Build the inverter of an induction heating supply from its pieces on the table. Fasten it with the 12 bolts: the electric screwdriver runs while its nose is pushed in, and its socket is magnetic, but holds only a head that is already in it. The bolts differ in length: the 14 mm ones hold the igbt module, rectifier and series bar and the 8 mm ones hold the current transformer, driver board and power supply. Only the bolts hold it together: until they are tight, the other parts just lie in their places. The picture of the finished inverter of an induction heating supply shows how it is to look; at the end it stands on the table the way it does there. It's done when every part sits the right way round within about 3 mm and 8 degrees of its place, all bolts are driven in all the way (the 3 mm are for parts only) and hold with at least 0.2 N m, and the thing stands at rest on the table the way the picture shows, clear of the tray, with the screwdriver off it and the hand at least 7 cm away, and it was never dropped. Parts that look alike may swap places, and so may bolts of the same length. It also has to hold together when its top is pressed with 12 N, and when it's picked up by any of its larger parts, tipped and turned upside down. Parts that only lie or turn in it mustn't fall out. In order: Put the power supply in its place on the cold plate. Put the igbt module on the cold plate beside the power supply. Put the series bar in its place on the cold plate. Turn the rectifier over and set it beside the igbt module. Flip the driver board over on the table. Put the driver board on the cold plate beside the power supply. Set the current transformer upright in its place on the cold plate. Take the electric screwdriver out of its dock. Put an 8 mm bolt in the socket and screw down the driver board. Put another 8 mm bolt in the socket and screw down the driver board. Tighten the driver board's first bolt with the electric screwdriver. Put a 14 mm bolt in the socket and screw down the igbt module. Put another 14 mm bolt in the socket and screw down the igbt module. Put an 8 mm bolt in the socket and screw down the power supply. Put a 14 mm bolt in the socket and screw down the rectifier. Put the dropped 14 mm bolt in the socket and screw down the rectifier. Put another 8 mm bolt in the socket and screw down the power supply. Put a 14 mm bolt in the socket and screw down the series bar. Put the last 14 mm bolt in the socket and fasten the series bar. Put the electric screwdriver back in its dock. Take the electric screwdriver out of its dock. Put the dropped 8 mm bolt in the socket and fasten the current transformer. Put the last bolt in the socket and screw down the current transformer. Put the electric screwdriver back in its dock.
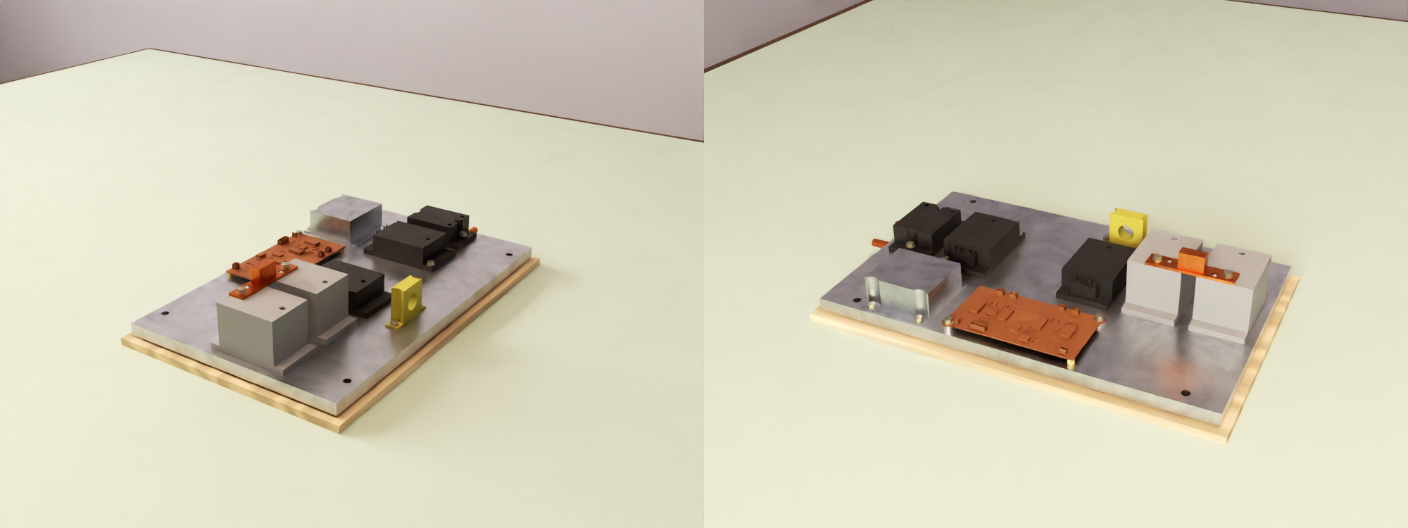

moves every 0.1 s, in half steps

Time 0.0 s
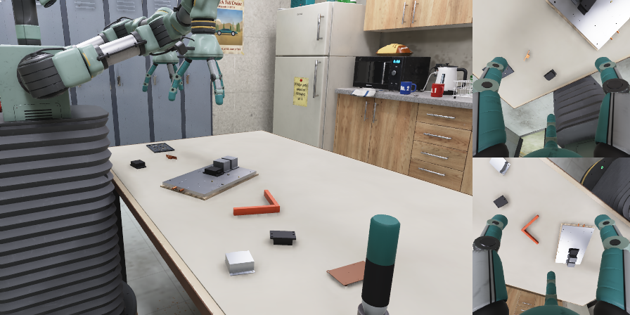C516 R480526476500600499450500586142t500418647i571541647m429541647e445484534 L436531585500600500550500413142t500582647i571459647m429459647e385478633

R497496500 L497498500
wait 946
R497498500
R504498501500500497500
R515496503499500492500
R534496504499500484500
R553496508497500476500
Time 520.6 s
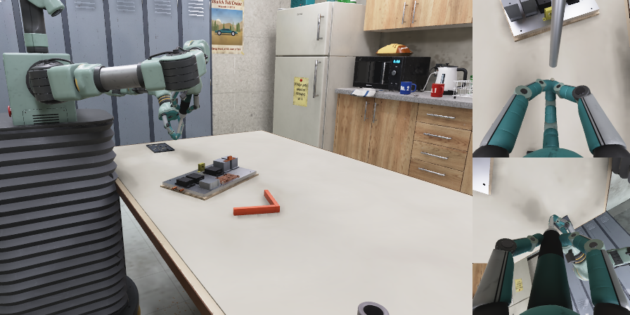C516 R452547584473582551426449544027t500478646i519512646m483510646e463511484 L438581608531578446449466421000t500504646i504499646m495496646e358536673

L502488494511500505500
L505480489519500511500
L508472481526498516500
L509470480527498517500
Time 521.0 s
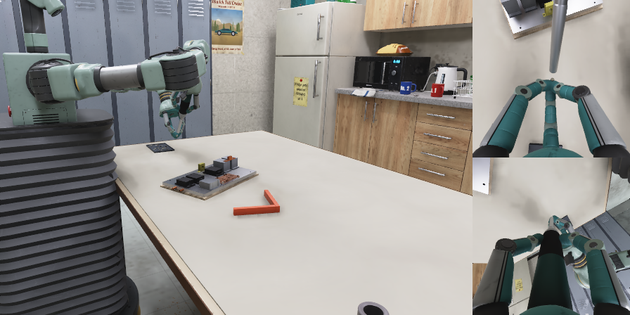C516 R452547584473582551426449544027t500478646i519512646m483510646e463511484 L439579606526585454451470418000t500504646i504499646m495496646e362531671

L507472483522498513500
L505478489
L502486494
hold
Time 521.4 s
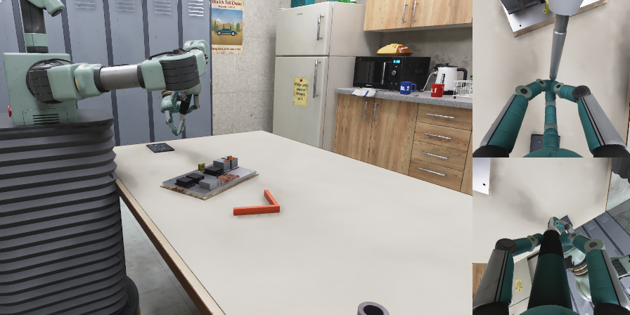C516 R452547584473582551426449544027t500478646i519512646m483510646e463511484 L440576605522589461453475416000t500504646i504499646m495496646e369524668

hold
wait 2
Rm533480474
hold
hold
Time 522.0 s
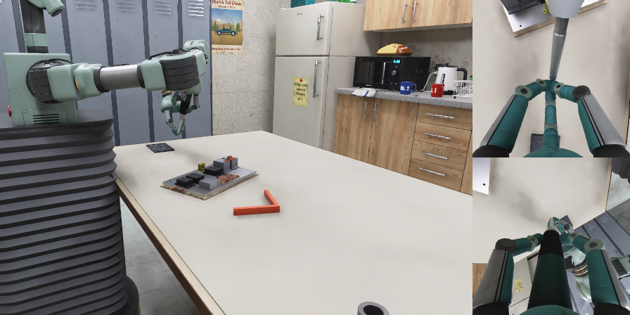C516 R452547584473582551426449544027t500478646i519512646m483510646e463511484 L440576604522589461453475416000t500504646i504499646m495496646e369524668

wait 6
L497496500
hold
hold
hold
L497496498
L498494496
hold
L498494496
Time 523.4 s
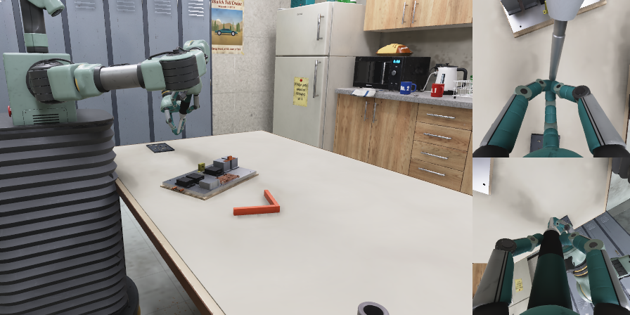C516 R452547584473582551426449544027t500478646i519512646m483510646e463511484 L440575604522589461453475416000t500504646i504499646m495496646e369524668

L500496497
L500496497
hold
L500496500
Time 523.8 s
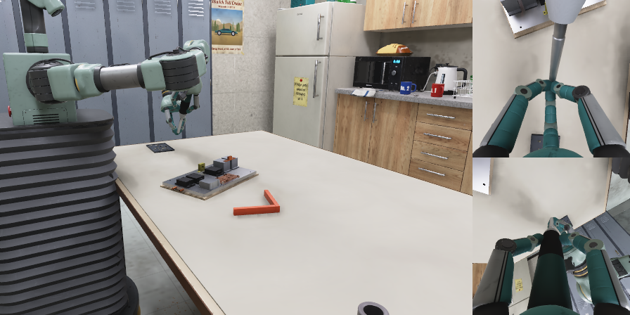C516 R452547584473582551426449544027t500478646i519512646m483510646e463511484 L441575604522589461453475416000t500504646i504499646m495496646e369523667

L497496500
hold
L496496499
hold
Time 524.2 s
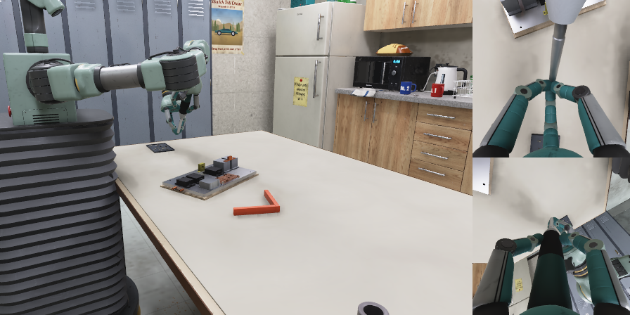C516 R452547584473582551426449544027t500478646i519512646m483510646e463511484 L441575604522589461453475416000t500504646i504499646m495496646e369523668

L497498498
L498498496
L500498497
hold
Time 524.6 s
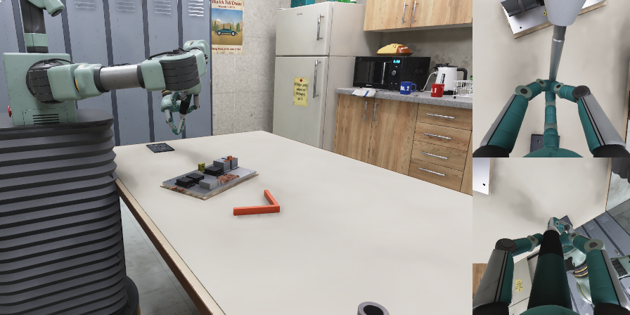C516 R452547584473582551426449544027t500478646i519512646m483510646e463511484 L441575604522589461453475416000t500504646i505499646m495496646e370523667

L499496502
hold
L496494502
hold
Rm534481474 L494496498
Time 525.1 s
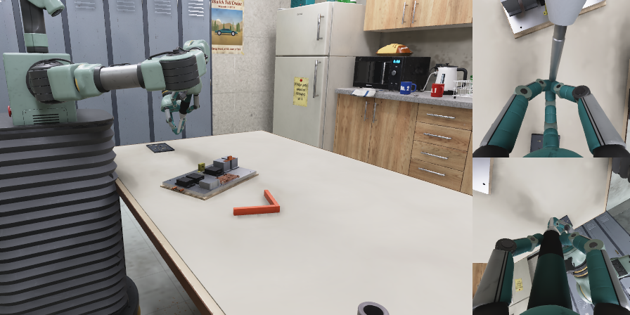C516 R452547584473582551426449544027t500478646i519512646m483510646e463511484 L441575604522589461453475416000t500504646i505499646m495496646e369523667

hold
L498498496
hold
hold
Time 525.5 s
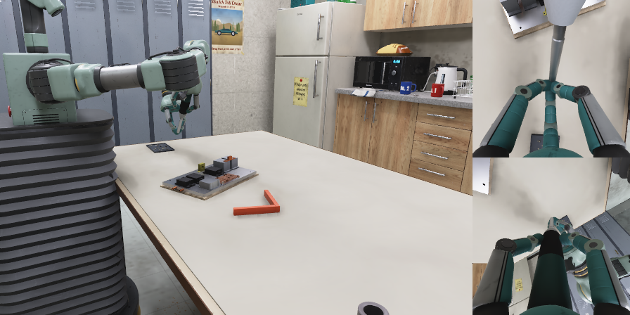C516 R452547584473582551426448544027t500478646i519512646m483510646e463511484 L441575604522589461453475416000t500504646i505499646m495496646e370523667

L498496499
L498494499
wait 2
L497498500
L496502502
L494506505
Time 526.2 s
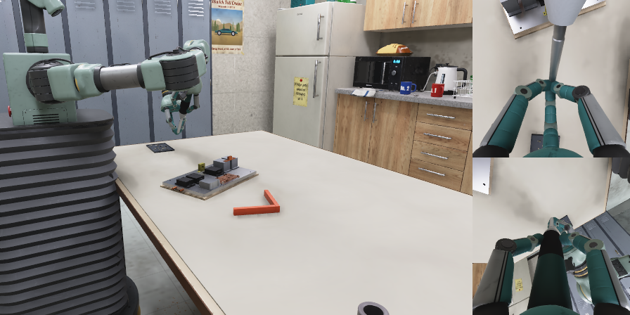C516 R452547584473582551426449544027t500478646i519512646m483510646e463511484 L441575604522589461453475416000t500504646i505499646m495496646e370523667

L491512509
L487520518
Rm533480474 L482528529
L479532534i464518464
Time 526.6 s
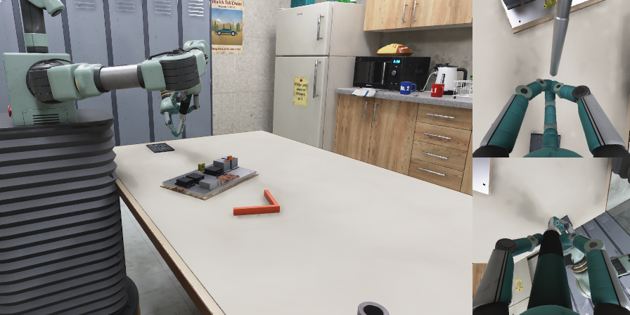C516 R452547584473582551426449544027t500478646i519512646m483510646e463511484 L439578606522589461453475416000t500504646i505500646m496495646e367525669

L476532537t500471478
L480524532
L486514520
hold
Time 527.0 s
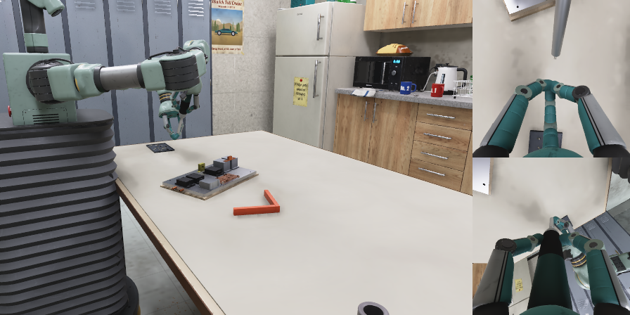C516 R452547584473582551426449544027t500478646i519512646m483510646e463511484 L436582612522589461453475416000t500504646i505500646m496495646e363527671

hold
hold
hold
hold
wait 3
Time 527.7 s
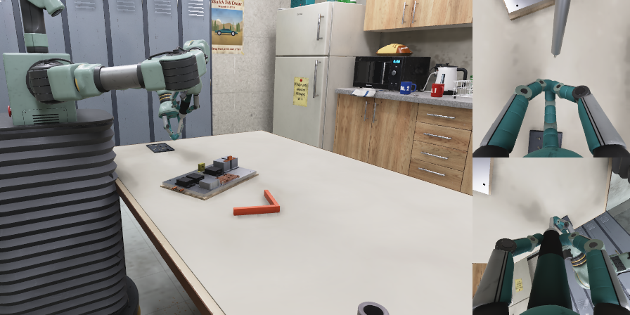C516 R452547584473582551426449544027t500478646i519512646m483510646e463511484 L436582612522589461453475416000t500504646i505500646m496495646e363528671

hold
hold
hold
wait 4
Ri463478468
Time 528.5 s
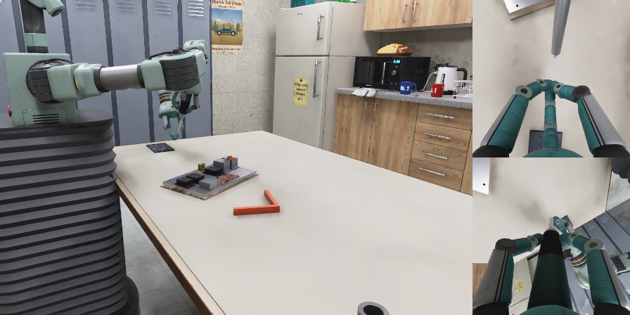C516 R452547584473582551426449544027t500478646i519512646m483510646e463511484 L436582612522589461453475416000t500504646i505500646m496495646e363528671

hold
hold
hold
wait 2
Ri464477468m534481474
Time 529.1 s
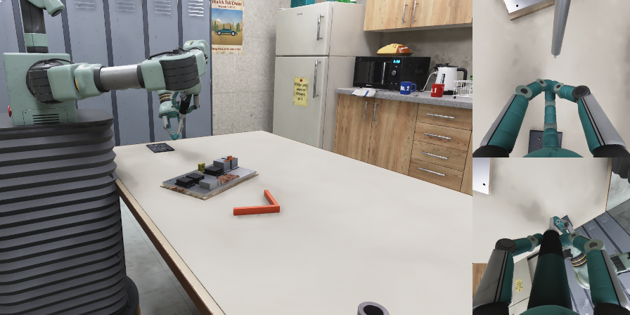C516 R452547584473582551426449544027t500478646i519512646m483510646e463511484 L436582612522589461453475416000t500504646i505500646m496495646e363528671

hold
hold
hold
hold
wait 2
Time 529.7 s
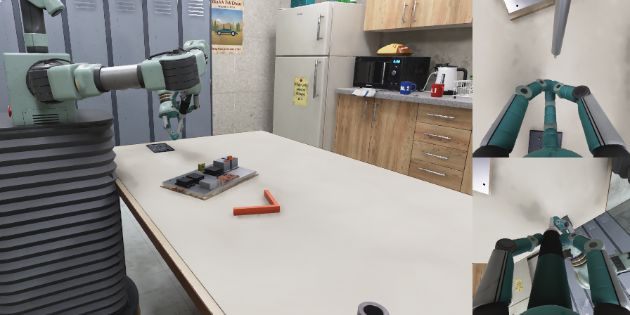C516 R452547584473582551426449544027t500478646i519512646m483510646e463511484 L436582612522589461453475416000t500504646i505500646m496495646e363528671

hold
hold
hold
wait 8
R500496497 L496498502t500473480i466517467m533522466
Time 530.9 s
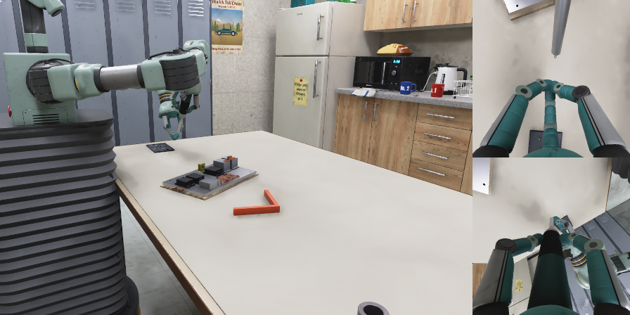C516 R452547584473582551426449544027t500478646i519512646m483510646e463511484 L436582612522589461453475416000t500504646i505500646m496495646e363528671

R506496492497500498500m533480474 L493498507t500485490i478510483m521515482
R517496483493500495500 L486498520500498503500t500501498i497499497m503504496
R532494471487500494500 L478498536503496507500t500507501i505494501m494499500
R548496460482500490500 L468500556506490512500t500506501i505494501
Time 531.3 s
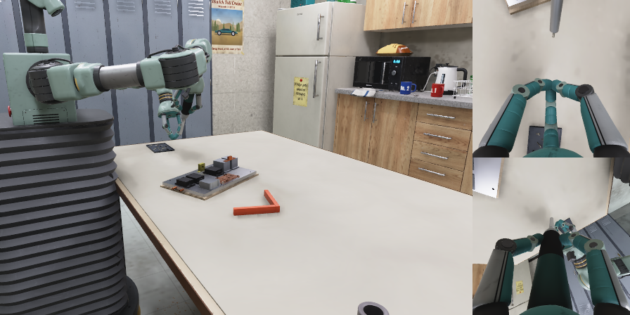C516 R455547581475584547425452546027t500478646i519512646m483510646e462509484 L434583615521590462454474415001t500509646i507497646m492495646e361527672

R564496447478500487500 L459504576512486518500
R575498438473500483500 L448506591517480524500
R587498429468500483500 L444508605523474531500
R590498424465500480500 L440510610525468534500
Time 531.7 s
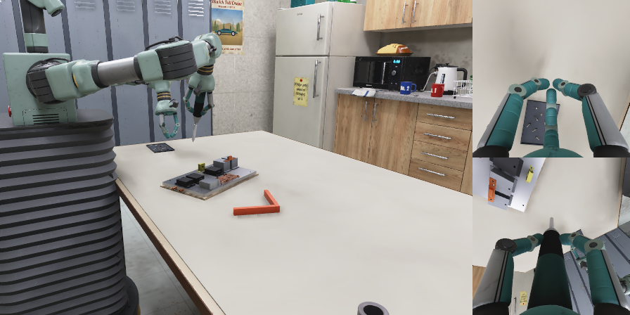C516 R468548571483592534422466552027t500478646i519512646m483510646e461504482 L426584630512595472467477408008t500512647i510494647m490494646e355523675

R592498421463500479500 L437512614528464537500
R591498422463500479500 L434514615529464535500
R592500425465500480500 L434516615532464535500
R583506431468500483500 L436516612533464533500
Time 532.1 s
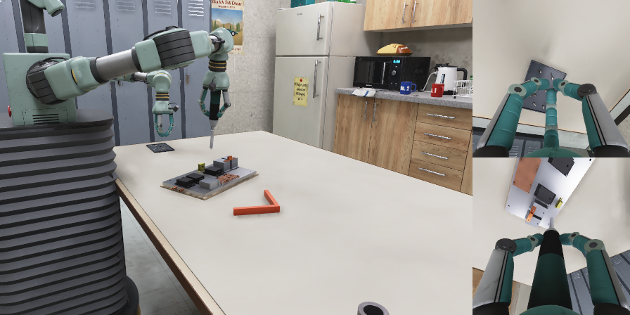C516 R483549558493598516419485557027t500478646i519512646m483510646e460497483 L416587649498599488490488401008t500512647i510494647m490494646e351518677

R572512438473500483500 L440518610533466530500
R559522451476500486500 L445522599532468525500
R542532464482500490500 L452528586528474520500
R527540475487500494500 L458534566523480516500
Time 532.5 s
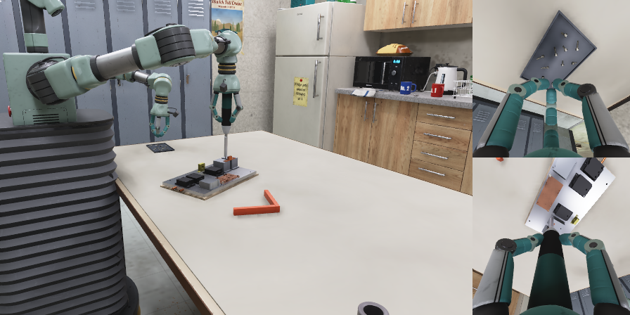C516 R493553550499600504418497558027t500478646i519512646m483510646e460495485 L407591665485599503507504400008t500512647i510494647m490494646e349515678

R513546485493500495500 L468536546516486511500
R505546493 L479532527
R500542497 L486526512505496503500
R498534499 L492518504
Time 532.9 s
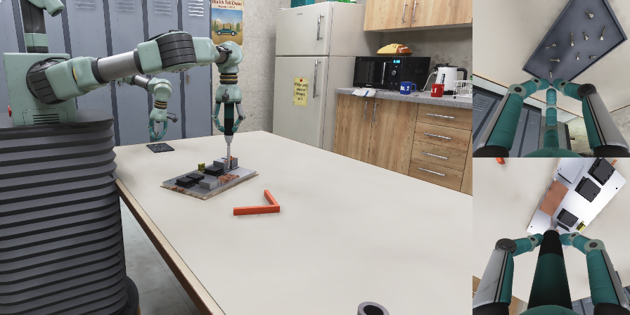C516 R494560549501600502418500558027t500478646i519512646m483510646e461499485 L404596670481598507512509401008t500512647i510494647m490494646e349517678

R497522498m534481474
R496514499
hold
hold
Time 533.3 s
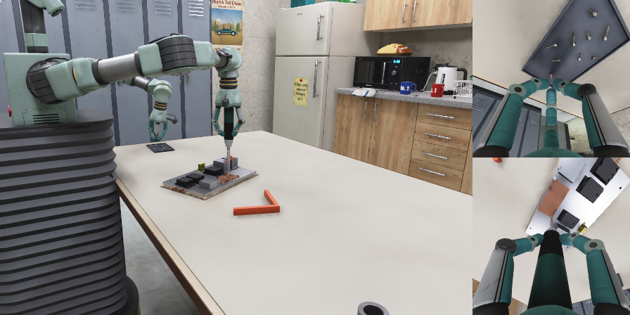C516 R494564549501600502418500558027t500478646i519512646m483510646e461501485 L404598670480598507512510401008t500512647i510494647m490494646e349517678

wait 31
Rm533480474
hold
hold
hold
hold
hold
hold
hold
hold
hold
hold
hold
hold
hold
hold
R498496499 L496498499500498497500
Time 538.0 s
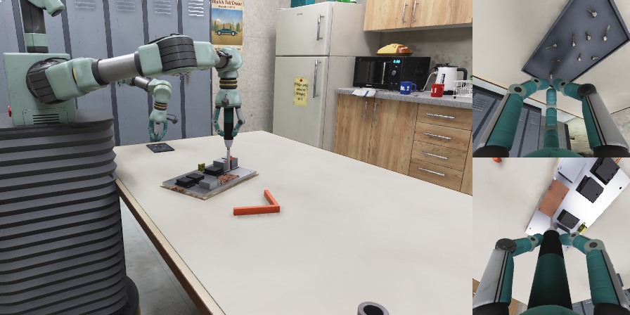C516 R494564549501600502418500558027t500478646i519512646m483510646e461501485 L404598670480598507512510401008t500512647i510494647m490494646e349517678

R500498497m534481474 L494500501499492492500
R500500497 L489506502495484482500
R498500496 L486512502493474471500
R497500498 L483518503491470467500
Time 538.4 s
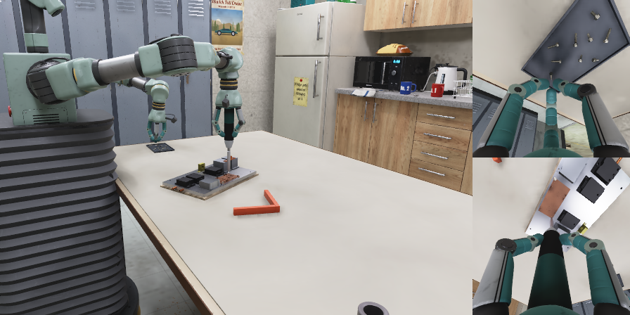C516 R495565549501600502418500558027t500478646i519512646m483510646e461501485 L403599670487599505520507402008t500512647i510494647m490494646e344519679

L486522502492474473500
R498500499 L490522500494484481500
R498500499 L496518499
L498512499
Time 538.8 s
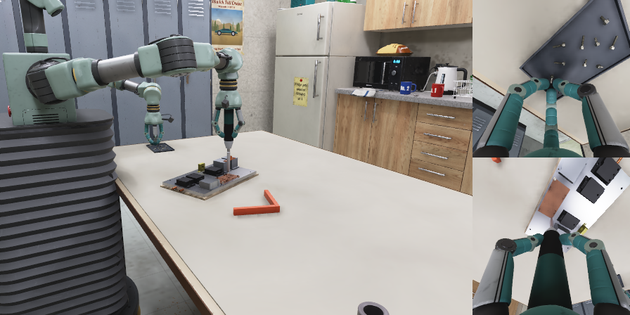C516 R494566549501600502418500558027t500478646i519512646m483510646e461502485 L402603670499600500531500405008t500512647i510494647m490494646e335524681

R498498499
L498502499
hold
Lt500501500
Li501501500
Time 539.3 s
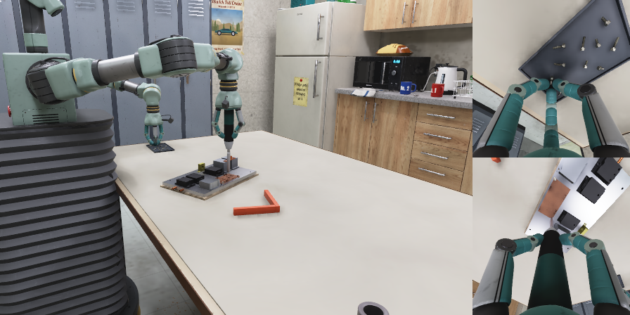C516 R494566549501600502418500558027t500478646i519512646m483510646e461502485 L402603670500600500531500405007t500511646i510494646m490494646e335524681

hold
Lt500501501
Lm500499501
Lt500502501i501500501
hold
hold
Li500499500
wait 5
Lm499498501
hold
Rm533480474 Lt500502501
hold
hold
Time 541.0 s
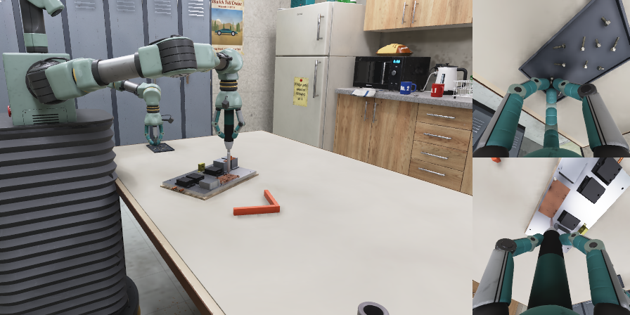C516 R494566549501600502418500558027t500478646i519512646m483510646e461502485 L402603670500600500531500405008t500512646i510494646m490494646e335524681

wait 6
Ri464477469
Lm499497501
hold
hold
Lm498497501
hold
hold
hold
Lt500501501i500501500m499499501
Lt500496500i496503500m503502500
R497498500 Lt500495500m504503500
Lt500495500i496502500m504503500
R496500499 Lt500495500i496502500m504503500
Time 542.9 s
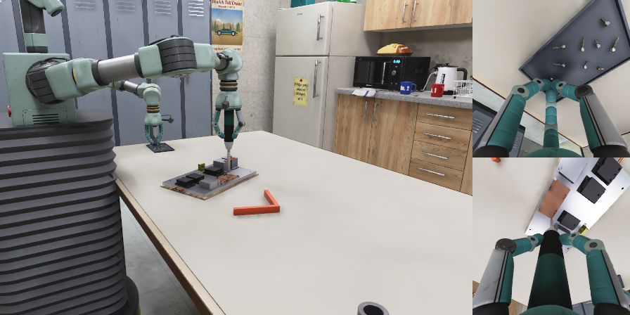C516 R494566549501600502418500558027t500478646i519512646m483510646e461502485 L402603670500600500531500405001t500508647i507496647m492495647e335524681

R497500498 Lt500498499i498501499m502501499
Lt500485491i481511487m518511487
R498498499 Lt500474482i469518472m531518473
Rm534481474 Lt500470477i464520464m536521464
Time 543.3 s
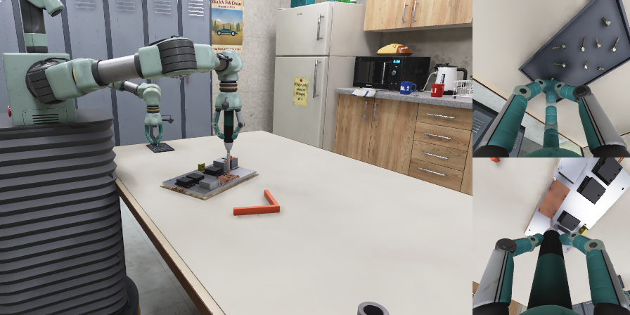C516 R494567549501600502418500558027t500478646i519512646m483510646e461503485 L402603670500600500531500405000t500505646i505499645m494496646e335525681

R498498499 L498498499i465519464
L498492499
L498484499m535521464
L498474499
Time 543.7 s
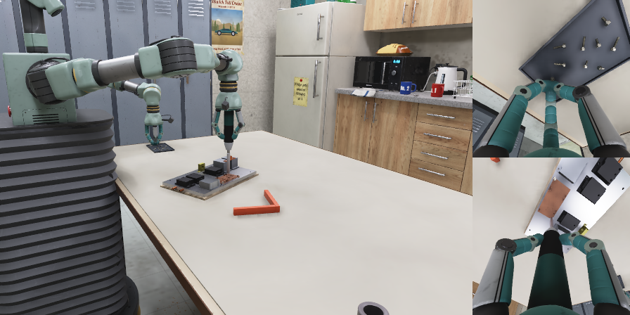C516 R494567549501600502418500558027t500478646i519512646m483510646e461503485 L402603670500600500531500405000t500504645i504499645m495496646e335524681

L498470499
L498472499
L498478499
L498486499
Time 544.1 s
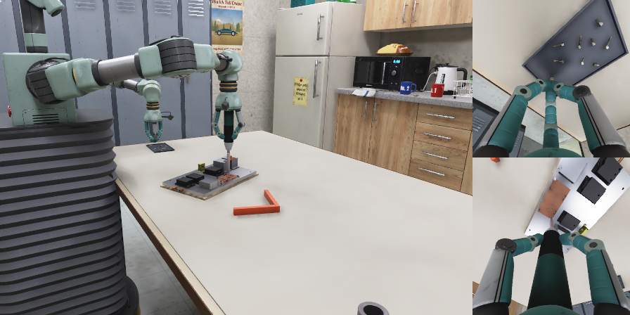C516 R494567549501600502418500558027t500478646i519512646m483510646e461503485 L402599670500600500531500405000t500504645i504499645m495496646e334522682

hold
hold
hold
hold
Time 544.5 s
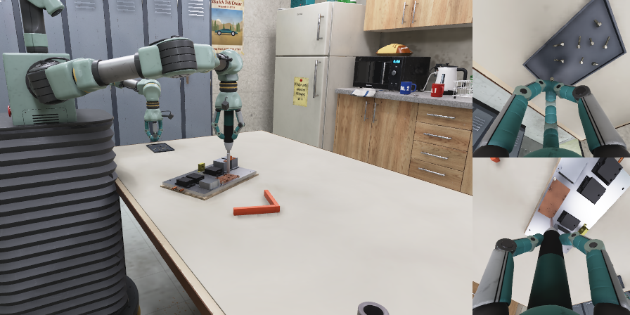C516 R494567549501600502418500558027t500478646i519512646m483510646e461503485 L402598670500600500531500405000t500504645i504499645m495496646e334522682

hold
hold
hold
hold
hold
hold
hold
hold
hold
hold
hold
hold
hold
Rm533480474
hold
hold
Rm534480473
hold
hold
hold
hold
hold
hold
hold
hold
hold
hold
hold
hold
hold
Rt500530482
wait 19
Ri465476469
hold
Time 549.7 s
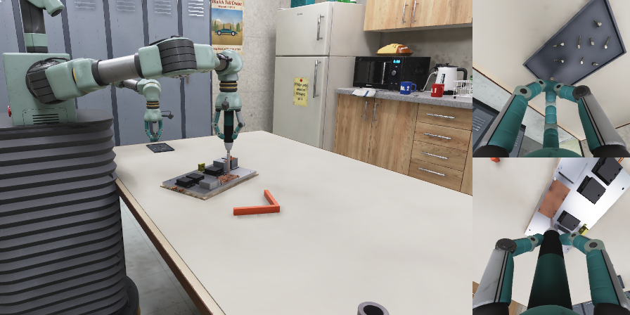C516 R494567549501600502418500558027t500478646i519512646m483510646e461503485 L402598670500600500531500405000t500504645i504499645m495496646e334522682

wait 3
R498500499
Ri464477469
R498502499
R498504499
R498506499
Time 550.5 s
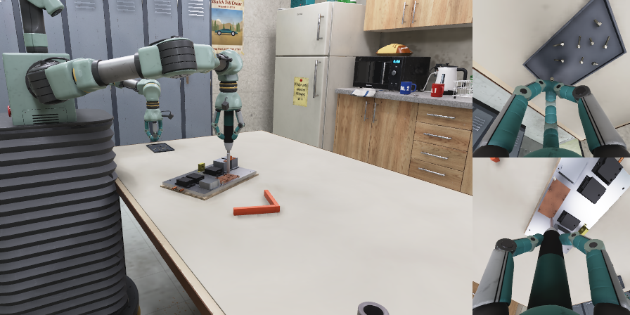C516 R494567549501600502418500558027t500478646i519512646m483510646e461503485 L402598670500600500531500405000t500504645i504499645m495496646e334522682

R498508499
hold
hold
hold
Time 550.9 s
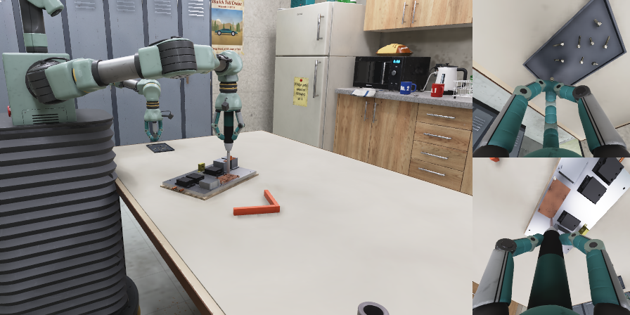C516 R494567549501600502418500558027t500478646i519512646m483510646e462503485 L402598670500600500531500405000t500504645i504499645m495496646e334522682

hold
hold
hold
hold
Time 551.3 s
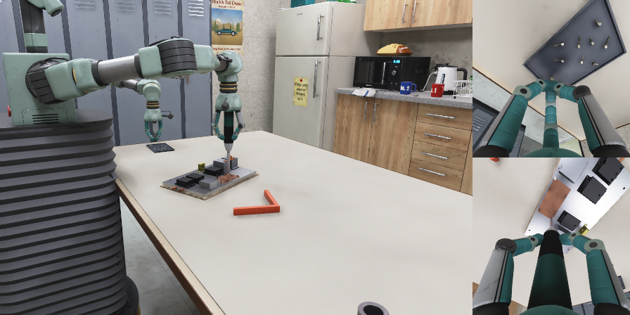C516 R494568549501600502418500558027t500478646i519512646m483510646e462503485 L402598670500600500531500405000t500504645i504499645m495496646e334522682

hold
hold
hold
hold
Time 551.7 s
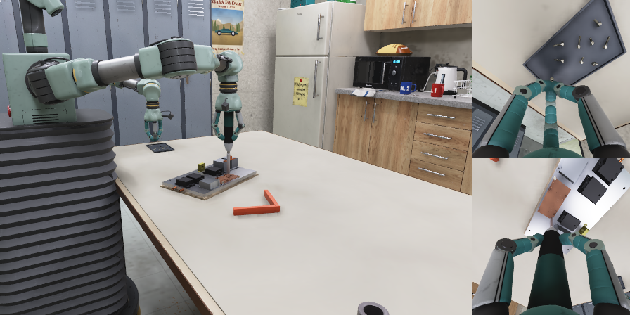C516 R494568549501600502418500558027t500478646i519512646m483510646e462503485 L402598670500600500531500405000t500504645i504499645m495496646e334522682

hold
hold
R498506499
R498520499
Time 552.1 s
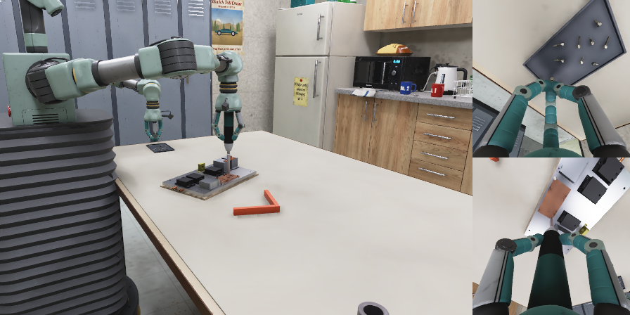C516 R494568549501600502418500558027t500478646i519512646m483510646e462503485 L402598670500600500531500405000t500504645i504499645m495496646e334522682

R498534499
R498544499i464477470m533480474
R498550496i464479472m534479471
R498552496
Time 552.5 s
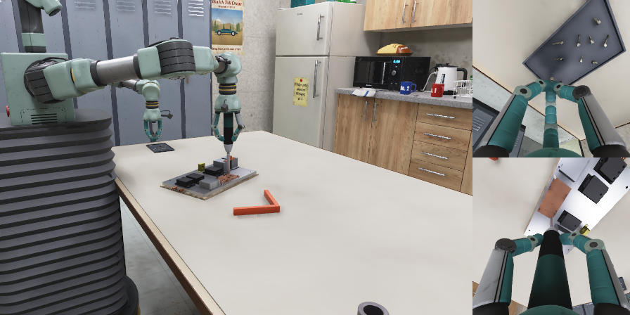C516 R494569549502600502418500558026t500478645i519511645m484510645e462504485 L401598670500600500531500405000t500504645i504499645m495496646e334522682

R501552496
Rm533480472
Ri464479473
hold
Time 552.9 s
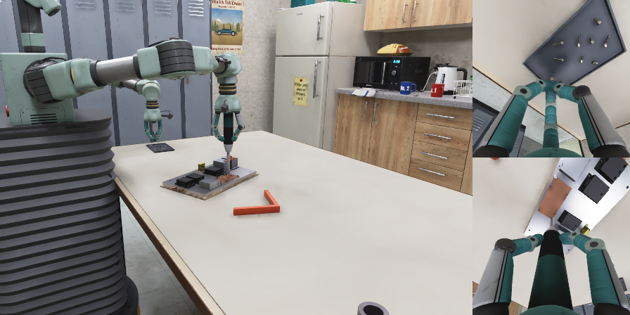C516 R494569550502600502418501557026t500479645i521511645m485512645e462504486 L401598670500600500531500405000t500504645i504499645m495496646e335522681

hold
hold
Rm532479473
hold
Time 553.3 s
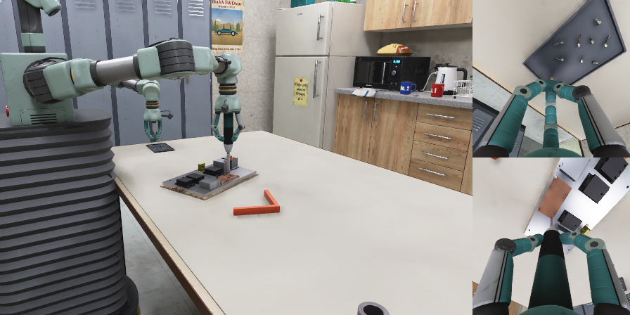C516 R494569550502600502418501558026t500478645i521511645m485511645e462504486 L401598670500600500531500405000t500504645i504499645m495496646e335522681

hold
hold
hold
hold
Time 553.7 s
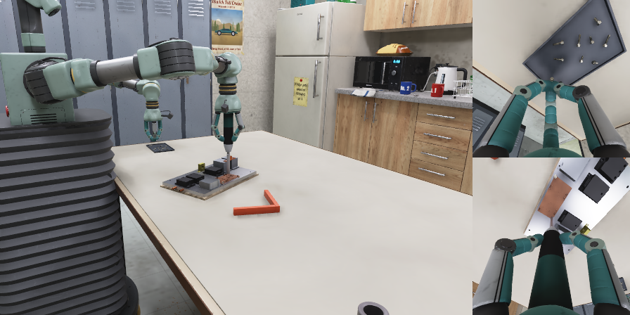C516 R494569550502600502418501558026t500478645i521511645m485511645e462504486 L401598670500600500531500405000t500504645i504499645m495496646e335522681

hold
hold
hold
hold
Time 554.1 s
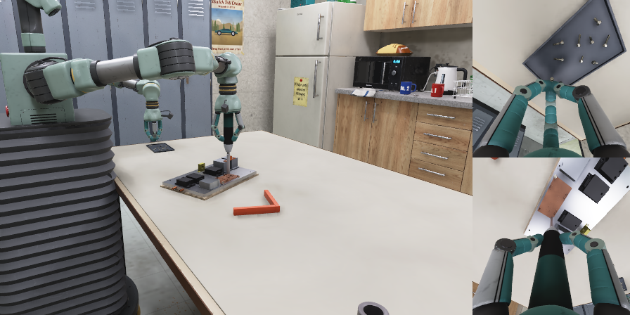C516 R494569550502600502418501558026t500478645i521511645m485511645e462504486 L401598670500600500531500405000t500504645i504499645m495496646e335522681

R500552493t500517492i477487488m520487488
Rt500502499i497498499m502499499
Rt500499500i501500500m499501500
Rt500498500i501501500m498501500
